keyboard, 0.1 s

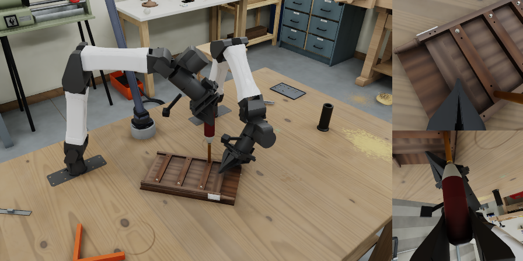R 35 578 881, 71 71 0, -1 0 100, 35. L 70 746 826, -48 80 -35, -59 0 81, 0. Camera 782, -1 58 82, 100 2 0

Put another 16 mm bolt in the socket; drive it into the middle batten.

R> r2 x5
